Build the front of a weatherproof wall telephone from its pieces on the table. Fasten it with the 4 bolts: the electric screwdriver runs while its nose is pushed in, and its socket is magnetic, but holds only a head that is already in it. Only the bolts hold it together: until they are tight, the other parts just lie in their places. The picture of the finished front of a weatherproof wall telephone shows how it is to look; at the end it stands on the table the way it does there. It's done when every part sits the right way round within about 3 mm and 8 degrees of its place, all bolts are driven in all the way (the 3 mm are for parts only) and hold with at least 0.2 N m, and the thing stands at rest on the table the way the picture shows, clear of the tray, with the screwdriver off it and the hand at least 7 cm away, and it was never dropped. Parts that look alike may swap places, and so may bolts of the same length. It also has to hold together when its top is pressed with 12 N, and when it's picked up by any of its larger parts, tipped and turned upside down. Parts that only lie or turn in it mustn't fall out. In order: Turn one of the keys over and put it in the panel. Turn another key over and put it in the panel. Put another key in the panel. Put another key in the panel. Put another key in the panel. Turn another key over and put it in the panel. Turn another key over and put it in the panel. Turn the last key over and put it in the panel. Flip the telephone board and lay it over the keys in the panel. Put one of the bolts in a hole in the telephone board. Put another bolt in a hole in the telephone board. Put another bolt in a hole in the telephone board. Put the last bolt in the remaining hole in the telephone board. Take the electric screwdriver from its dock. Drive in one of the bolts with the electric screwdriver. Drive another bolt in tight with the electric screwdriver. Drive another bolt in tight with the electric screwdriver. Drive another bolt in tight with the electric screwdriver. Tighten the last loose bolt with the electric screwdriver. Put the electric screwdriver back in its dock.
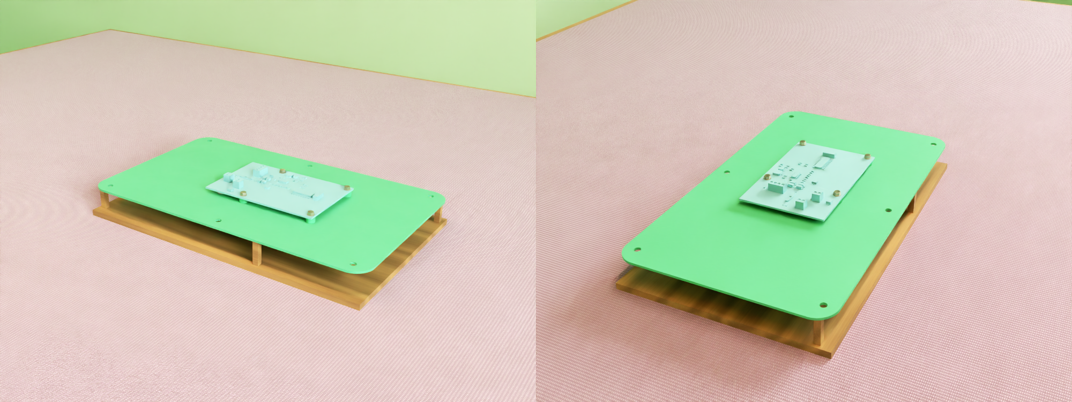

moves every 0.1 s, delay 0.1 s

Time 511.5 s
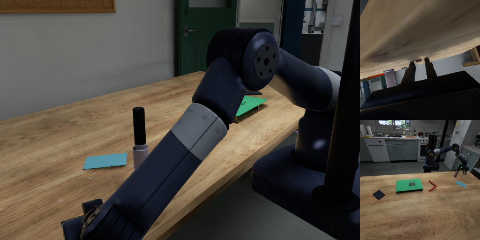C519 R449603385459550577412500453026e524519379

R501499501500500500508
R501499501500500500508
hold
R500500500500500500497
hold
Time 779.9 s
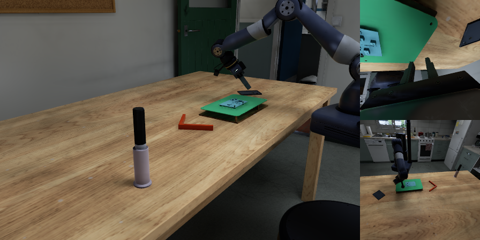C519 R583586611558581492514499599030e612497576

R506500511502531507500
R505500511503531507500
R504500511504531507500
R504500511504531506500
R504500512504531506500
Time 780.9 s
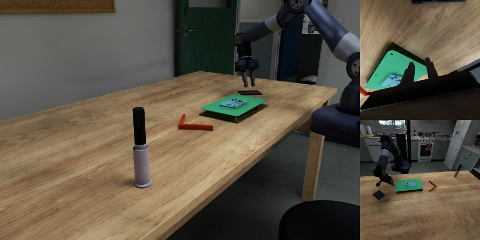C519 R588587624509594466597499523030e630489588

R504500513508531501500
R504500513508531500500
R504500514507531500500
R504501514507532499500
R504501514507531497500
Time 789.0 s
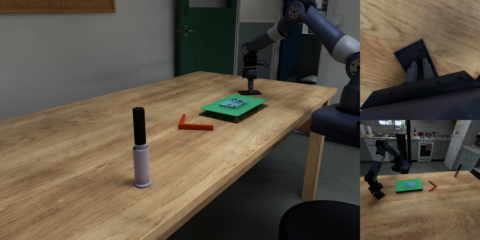C519 R598604658509600498495499400017e632500599

hold
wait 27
R500499499501500500494
hold
R501499500500500500496
R501500500500500500496
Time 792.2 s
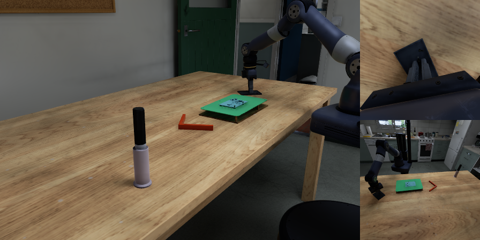C519 R598604658509600499495500400011e632500599

R501500500500500500497
hold
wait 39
R500498499
R500495499
R499490497500497502500
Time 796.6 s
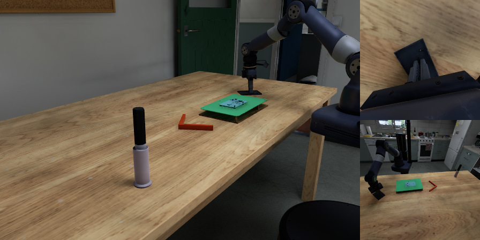C519 R598604658509600499495499400006e632500599

R498485494500493503500
R495476488500487504500
R492468481499480506500
R490466477498474507500
R488469475498469507500
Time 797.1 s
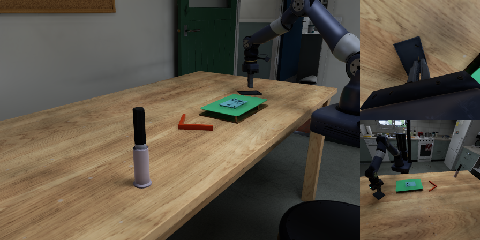C519 R595592652501600500520499402006e636488591

R488478475497468506500
R490486475496468505500
R492493476497468504500
R494497477497469503500
R493498479497469502500
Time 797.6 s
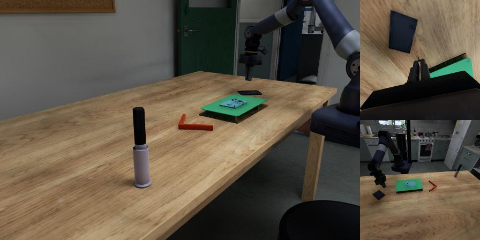C519 R588583639494600493573500431006e637482584

R493499479497469501500
R492500479497469501500
R492500480497469501500
R492500481497469501500
R492500481496469501500
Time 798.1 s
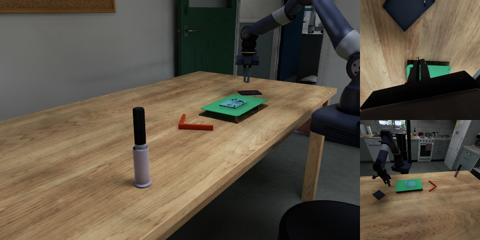C519 R583583628498599485599499483006e633483582

R493499481496470500500
R493497482497470500500
R493497482497469499500
R494498482497469499500
R493499482497469499500
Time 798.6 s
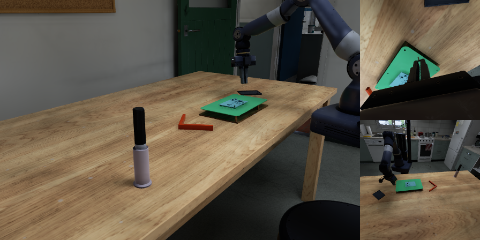C519 R579583618510598480591499541006e627484579

R492499484498470498500
R491499484498470498500
R491499484498469498500
R491500485498469497500
R491500484499469497500
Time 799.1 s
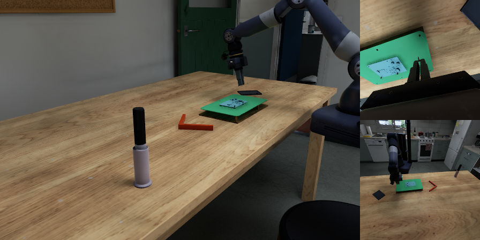C519 R573582610523596486553500585006e620487573

R491499485499470498500
R490498485499469497500
R489498485500469497500
R489499485500470497500
R488499485501470497500
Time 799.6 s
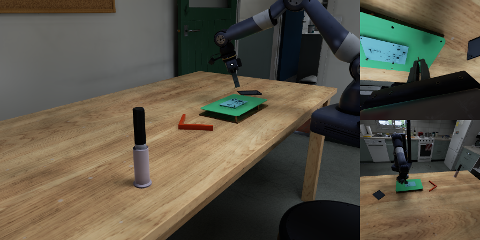C519 R567582601533594502496500600006e614488565

R487499485501469498500
R487498484501469498500
R486498483502469498500
R485499484502469498500
R486500485502470497500
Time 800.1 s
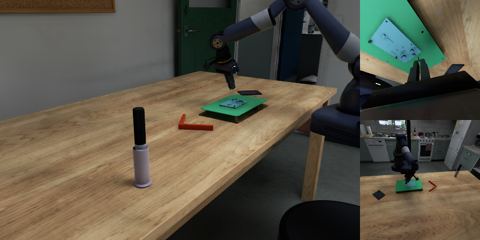C519 R559582593530592523441499581006e611487555

R487500485505474496500
R487501484509477494500
R489503483513483492500
R490503483518489490500
R491504485523495488500
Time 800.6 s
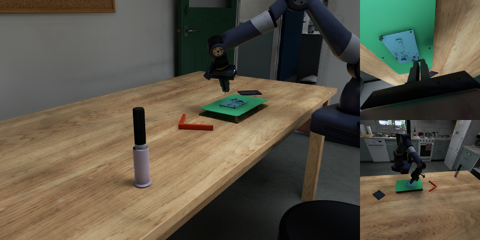C519 R551583584527583549413500549006e605491544

R491505486526499487500
R492506487527500487500
R494507488525500488500
R495507490520500491500
R496507493515501494500
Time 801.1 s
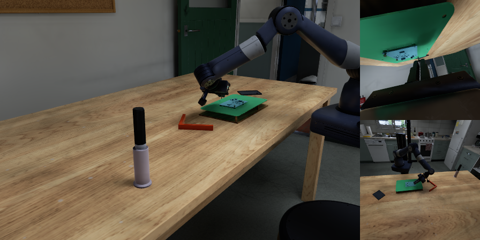C519 R546586577540548578411500546006e592510533

R498506496509501496500
R500505499504500498500
R501502500
R501501500
hold
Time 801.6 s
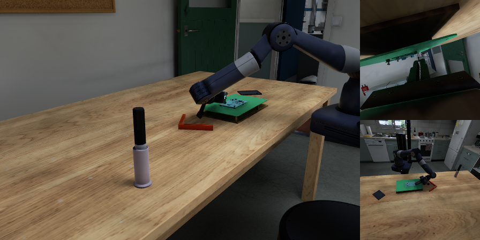C519 R545589575544532584411500546006e588521530

hold
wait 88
R501501500
R502503500
R502503500
R502502499
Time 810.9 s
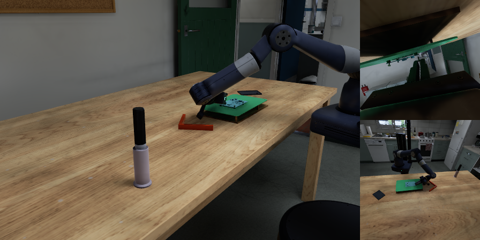C519 R545590575544533584411500546006e588522530

hold
hold
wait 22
R501500499
hold
R501500500
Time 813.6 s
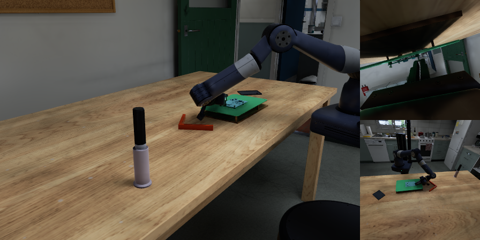C519 R545591575544533584411500546006e588522530

R501501500
R501501500
R501501500
hold
hold
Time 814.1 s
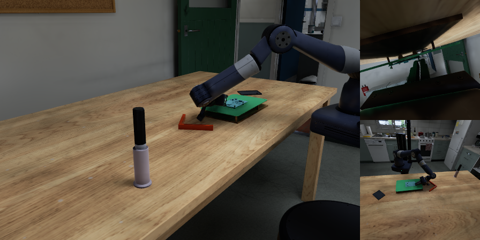C519 R545592575544533584411500546006e587523530

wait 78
R502499500
hold
hold
hold
hold
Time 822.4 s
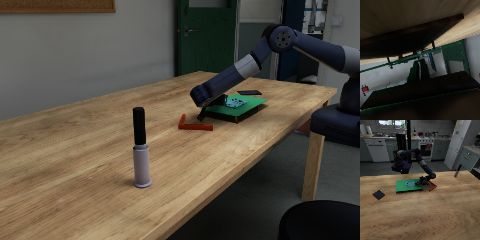C519 R545592575544533584411500546006e587522530

hold
hold
R501499500500500500508
hold
hold
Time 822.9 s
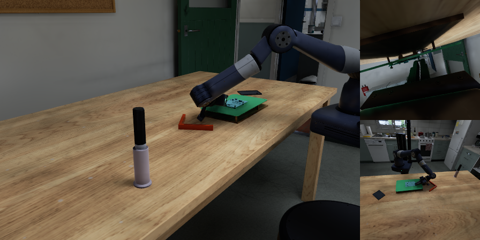C519 R545592575544532584411500546008e587522530

hold
hold
hold
hold
hold
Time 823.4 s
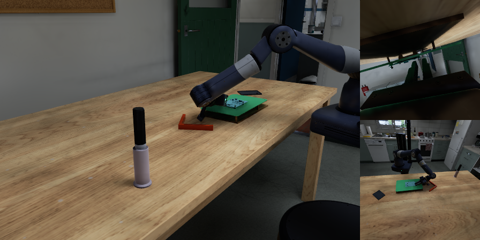C519 R545592575544532584411500546014e587522530

hold
hold
hold
hold
hold
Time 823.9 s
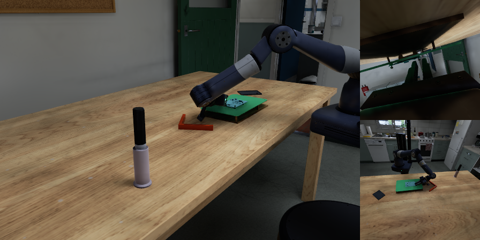C519 R545592575544532584411500546014e587522530

hold
hold
hold
hold
hold
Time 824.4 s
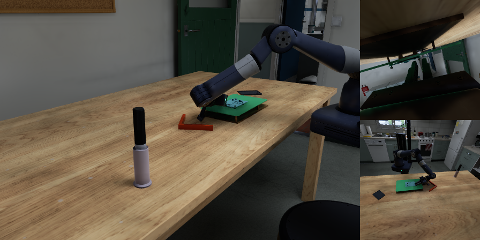C519 R545592575544532584411500546014e587522530

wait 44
R501498500
R500496500
R500492499
R501486499
R502482500
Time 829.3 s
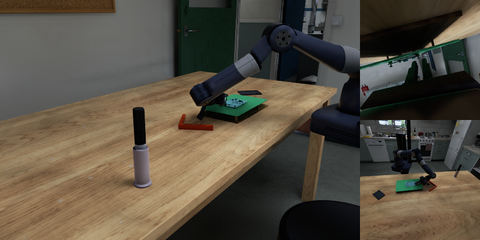C519 R545590574544532584411500546014e588520530

R502480501
R501482502
R502487501500500499500
R502491501
R501496500500500500500
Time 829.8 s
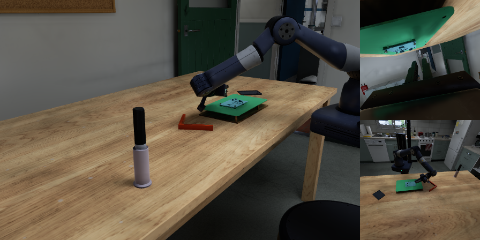C519 R545581575544532584411500546014e590515530

hold
hold
hold
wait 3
B501495500
B505483500
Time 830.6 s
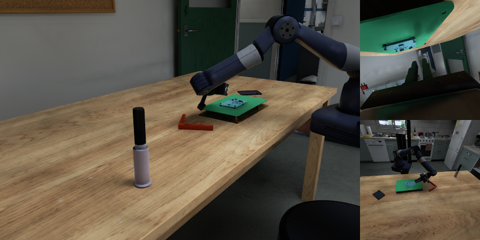C519 R546581575544532584411500546014e591515530

B510468501
B514457501
B515452501
B514453501
B512461501
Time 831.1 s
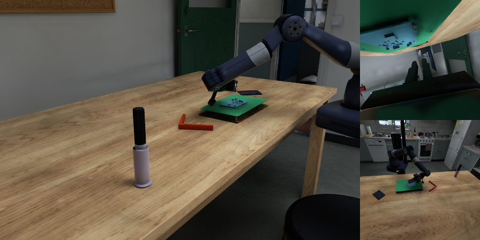C519 R560581593544532584411500546014e605515548

B508475500
B503490500
hold
hold
hold
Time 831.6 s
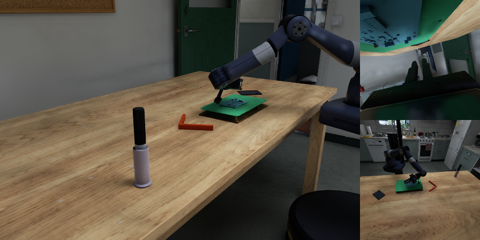C519 R564581598543532584411500546014e609515553

hold
hold
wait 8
R502499501500500500516
R504499505
R508499511500501501500
